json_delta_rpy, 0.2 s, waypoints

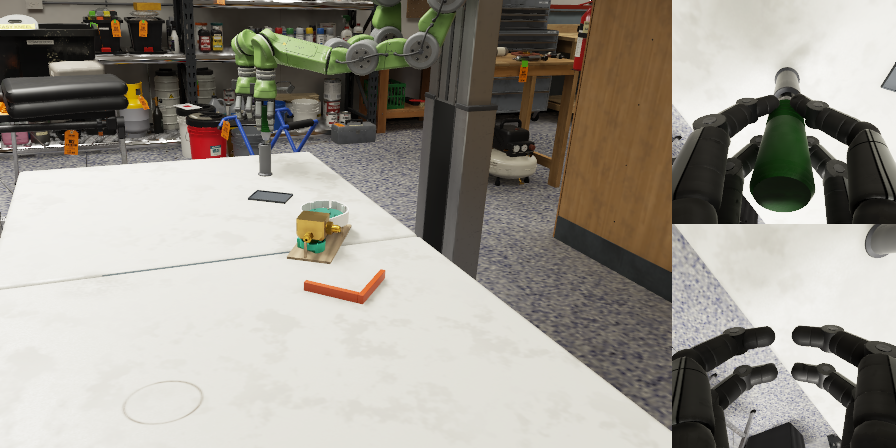R 533 -293 904, -1 0 -100, 51 86 0, 12, tips 18 -14 131, 18 14 131, -18 14 131, -18 -14 131. L 520 -119 919, 1 -2 -100, 35 94 -1, 8, tips 21 12 144, 18 -12 146, -18 -3 144, -18 7 146. Base. Camera 1030 1770 1355, -35 -86 -37, -93 36 3

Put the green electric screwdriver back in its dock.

{"right": {"position": {"x": -0.1, "y": 0.0, "z": 0.1}, "rotation": {"roll": 0.0, "pitch": -0.1, "yaw": 0.0}, "thumb": {"thumb_x": 0.0, "thumb_y": 0.2, "thumb_z": 0.2}, "index": {"index_x": 0.0, "index_y": 0.1, "index_z": 0.0}, "middle": {"middle_x": 0.0, "middle_y": 0.1, "middle_z": 0.0}, "ring": {"ring_x": 0.0, "ring_y": -0.1, "ring_z": -0.1}}, "left": {"position": {"x": 0.2, "y": -0.4, "z": -16.4}, "rotation": {"roll": -0.2, "pitch": -0.2, "yaw": 0.0}, "grip": 0.00, "thumb": {"thumb_x": -2.0, "thumb_y": -14.7, "thumb_z": -7.8}, "index": {"index_x": 0.0, "index_y": 25.9, "index_z": -13.1}, "middle": {"middle_x": 0.0, "middle_y": 20.5, "middle_z": -12.3}, "ring": {"ring_x": 0.0, "ring_y": -26.0, "ring_z": -15.0}}, "base": {"forward": 0.0, "left": -0.1, "turn_left": 0.0}}
